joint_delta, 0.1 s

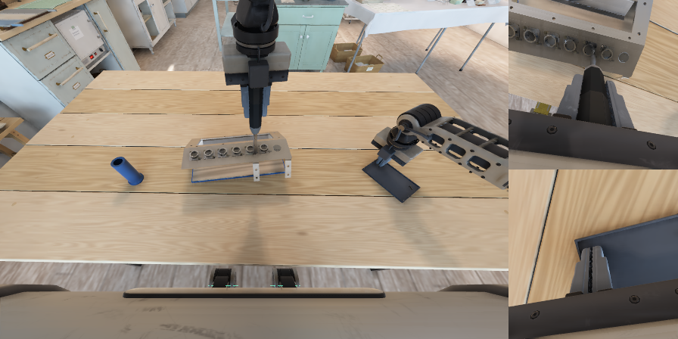R joints 45 59 -56 83 -126 78 -99, 476 -441 17, 13 -23 -96, -86 -51 0, 2. L joints 115 11 -107 86 -65 80 77, 438 -2 253, 0 0 -100, 13 -99 0, 28. Torso joints 389. Base. Head 0 55. Camera 112 0 491, 57 0 -82, 0 -100 0

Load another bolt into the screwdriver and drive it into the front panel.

R505504502506504508500499 L497500498502500497500472 B500500500
